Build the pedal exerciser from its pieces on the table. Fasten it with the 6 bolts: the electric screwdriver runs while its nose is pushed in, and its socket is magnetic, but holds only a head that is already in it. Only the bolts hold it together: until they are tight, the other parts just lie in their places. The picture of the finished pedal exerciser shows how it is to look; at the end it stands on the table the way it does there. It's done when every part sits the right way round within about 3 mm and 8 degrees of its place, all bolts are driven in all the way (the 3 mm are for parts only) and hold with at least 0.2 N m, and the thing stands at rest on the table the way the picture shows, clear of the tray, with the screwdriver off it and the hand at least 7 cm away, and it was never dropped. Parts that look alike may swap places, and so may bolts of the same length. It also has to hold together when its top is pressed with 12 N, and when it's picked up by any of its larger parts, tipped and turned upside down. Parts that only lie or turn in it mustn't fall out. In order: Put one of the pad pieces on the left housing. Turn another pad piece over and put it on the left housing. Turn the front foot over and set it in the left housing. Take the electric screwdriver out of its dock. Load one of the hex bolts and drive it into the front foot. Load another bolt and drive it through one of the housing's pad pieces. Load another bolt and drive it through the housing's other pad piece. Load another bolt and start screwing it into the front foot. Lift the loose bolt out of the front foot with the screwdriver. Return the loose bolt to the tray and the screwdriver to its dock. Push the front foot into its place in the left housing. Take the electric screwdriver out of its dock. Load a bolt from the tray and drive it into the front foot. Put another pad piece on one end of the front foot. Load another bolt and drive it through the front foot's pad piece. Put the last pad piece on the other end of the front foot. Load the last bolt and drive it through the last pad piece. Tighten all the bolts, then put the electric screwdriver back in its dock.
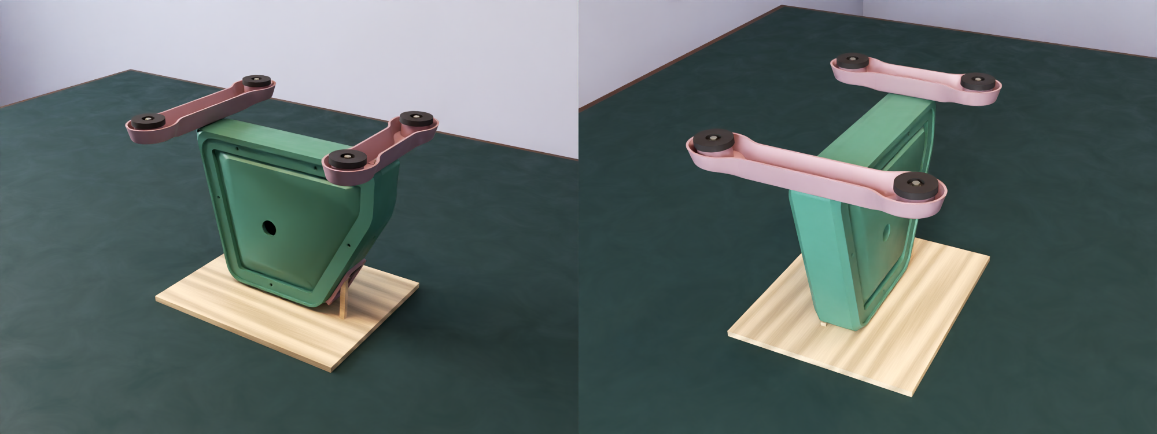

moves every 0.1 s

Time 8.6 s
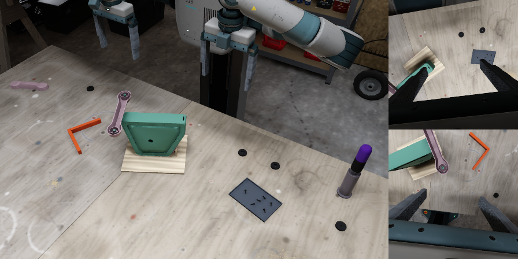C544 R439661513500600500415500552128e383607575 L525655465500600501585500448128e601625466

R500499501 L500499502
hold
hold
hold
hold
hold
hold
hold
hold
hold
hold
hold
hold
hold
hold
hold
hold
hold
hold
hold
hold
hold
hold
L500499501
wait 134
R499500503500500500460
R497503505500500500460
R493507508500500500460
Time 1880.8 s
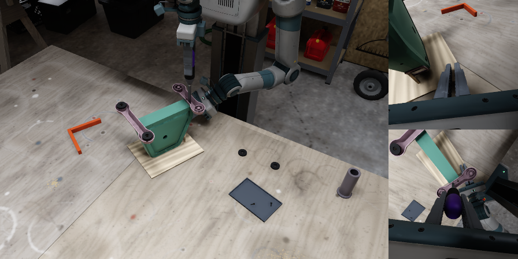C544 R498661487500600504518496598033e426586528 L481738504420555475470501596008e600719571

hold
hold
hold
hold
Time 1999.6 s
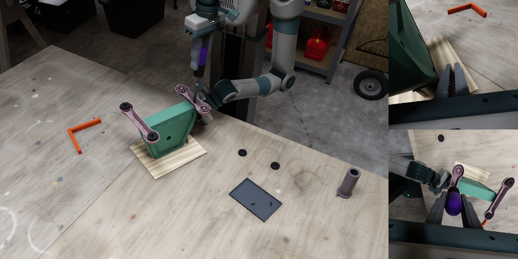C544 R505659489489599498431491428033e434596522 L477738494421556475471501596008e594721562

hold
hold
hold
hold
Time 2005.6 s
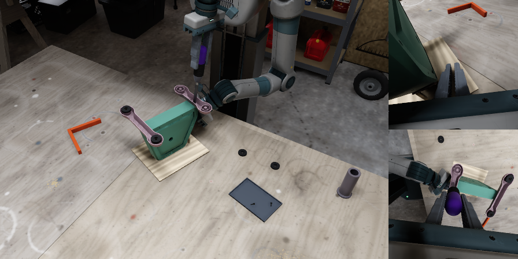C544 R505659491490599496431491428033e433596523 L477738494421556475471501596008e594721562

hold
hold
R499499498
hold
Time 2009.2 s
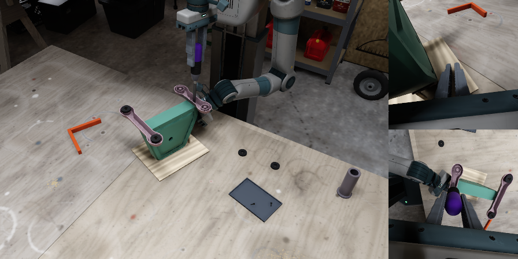C544 R503658493497599490431491428033e425597527 L477738494421556475471501596008e594721562

hold
hold
hold
hold
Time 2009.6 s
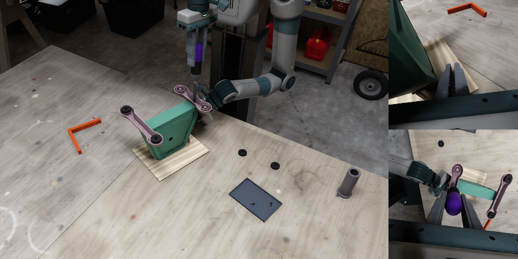C544 R503658493497599490431490428033e425597527 L477738494421556475471501596008e594721562

hold
hold
hold
hold
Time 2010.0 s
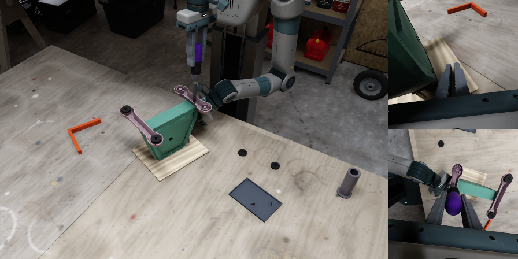C544 R503658493497599489431490428033e424597527 L477738494421556475471500596008e594721562

R496498498
R494498498496500499500
R492498499496500498500
R490499499496500496500
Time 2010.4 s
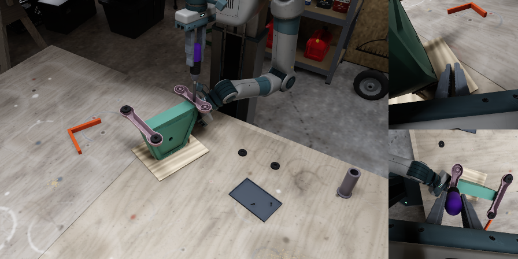C544 R502658493499599489431492428033e423598527 L477738494421556475471500596008e594721562

R489500498496500495500
R489500497497500495500
R489501496497500495500
R490501495497500495500
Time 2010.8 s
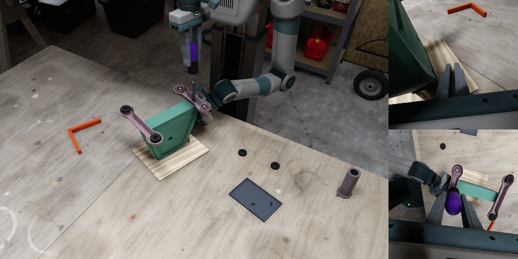C544 R500658493505599490431496428033e419600530 L477738494421556475471501596008e594721562

R490501496498500496500
hold
hold
hold
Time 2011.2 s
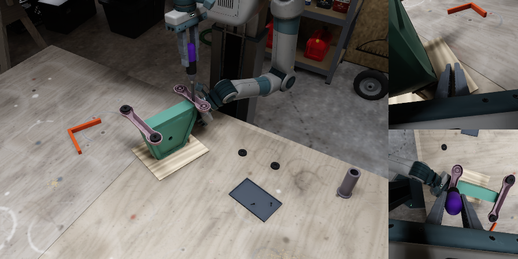C544 R499658492507599491431499428033e416602531 L477738494421556475471501596008e594721562

hold
hold
hold
hold
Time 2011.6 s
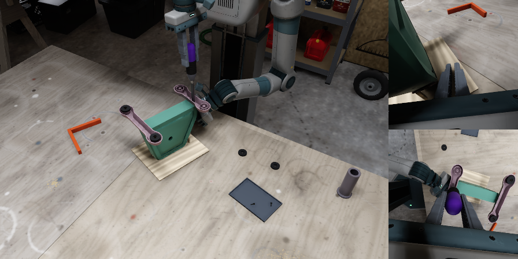C544 R499658492508599491431499428033e416602531 L477738494421556475471501596008e594721562

hold
hold
hold
hold
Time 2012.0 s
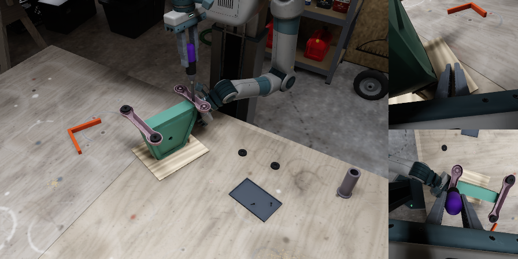C544 R498658492509599492431500428033e415602532 L477738494421556475471501596008e594721562

hold
hold
hold
hold
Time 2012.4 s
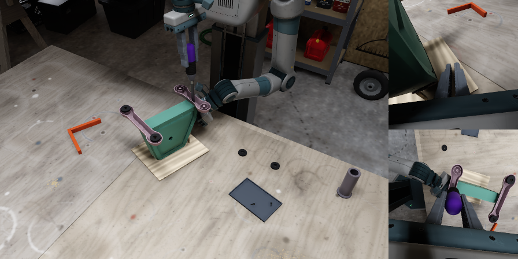C544 R498658492509599492431500428033e416602532 L477738494421556475471501596008e594721562

hold
hold
hold
R496501498497501500500
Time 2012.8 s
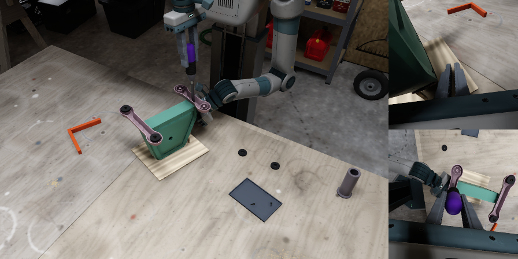C544 R498658492509599492431500428033e415602532 L477738494421556475471501596008e594721562

R494500496498501499500
R492500494499500498500
R492500493500500497500
R492500492501500497500
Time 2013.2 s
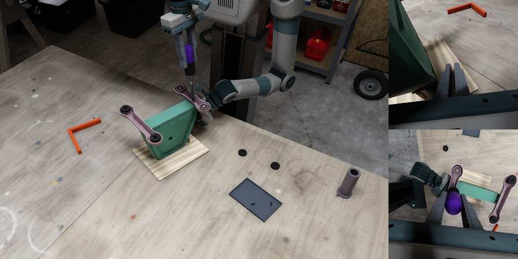C544 R497658491512599495431504427032e414604532 L477738494421556475471501596008e594721562

R493500491502500498500
R494500491502500499500
R496499491502500499500
R496499491503500500500
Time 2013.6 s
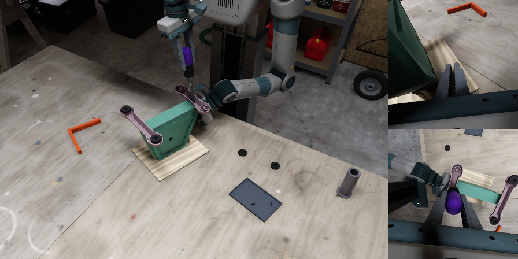C544 R496658489514599499432509427032e415605532 L477738494421556475471501596008e594721562

R497498491503500500500
R498498492502501501500
hold
hold
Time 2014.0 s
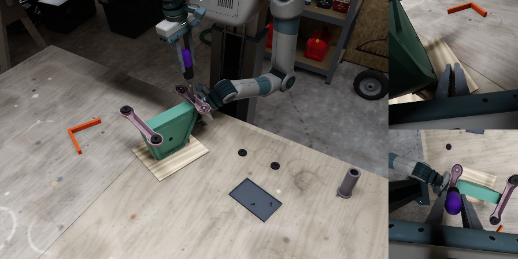C544 R496658487514599505432513428033e417606530 L477738494421556475471501596008e594721562

hold
hold
R499498498497500501500
hold
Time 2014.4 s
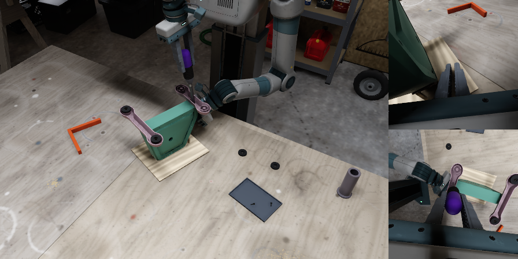C544 R496658487514599505432514428032e417606530 L477738494421556475471501596008e594721562

hold
hold
hold
hold
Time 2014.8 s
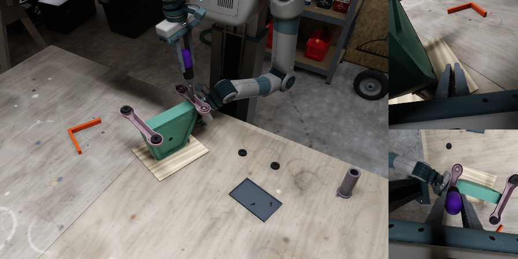C544 R496658487514599506432514428032e417606530 L477738494421556475471501596008e594721562

hold
R499499497498500501500
R500499494500500502500
R501500492502500502500
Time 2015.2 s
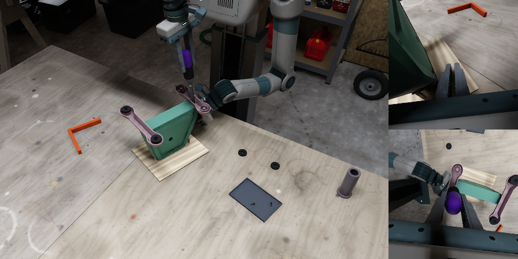C544 R496658487514599506432513428033e418605530 L477738494421556475471501596008e594721562

R502499490503500503500
R503499490503500504500
R505500492502500505500
R505500492502500505500
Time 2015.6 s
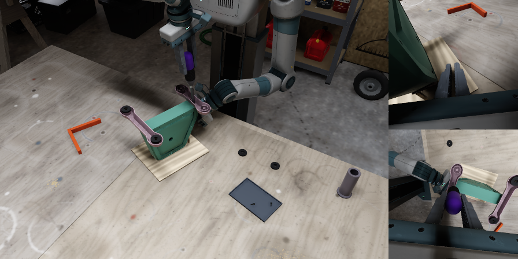C544 R497658484510599513432516429033e423604526 L477738494421556475471501596008e594721562

R506499493501500506500
R506500495500500506500
R506500496499500506500
R506501496499500506500
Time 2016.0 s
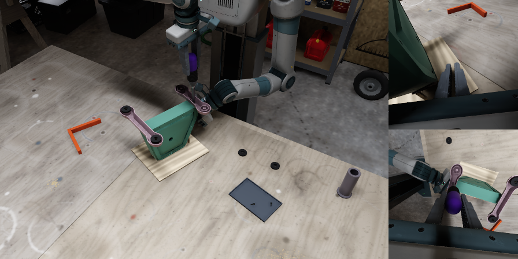C544 R500658483504599515431513429033e429603523 L477738494421556475471501596008e594721562

R506501496499500507500
R504502496498500505500
hold
R499502497498500502500
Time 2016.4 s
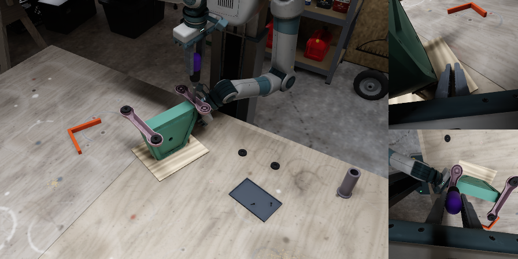C544 R502657483499599515431510428033e434601521 L477738494421556475471501596008e594721562

hold
hold
hold
hold
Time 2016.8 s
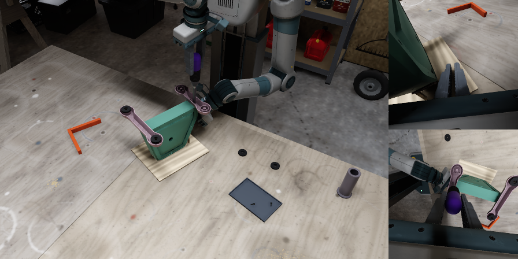C544 R502657483498599515431510429033e434600521 L477738494421556475471501596008e594721562

hold
R498502496
hold
hold
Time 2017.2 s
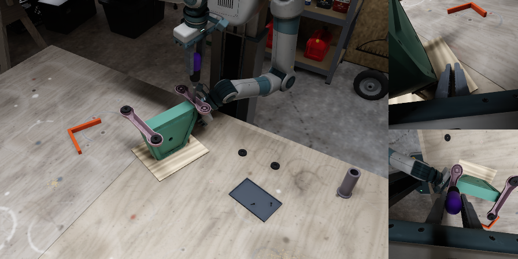C544 R502657483498599515431510429033e434600521 L477738494421556475471501596008e594721562

hold
hold
hold
hold
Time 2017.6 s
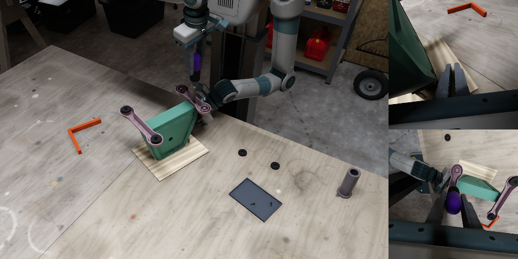C544 R502657483498599515431510429033e434600521 L477738494421556475471501596008e594721562

hold
hold
hold
hold
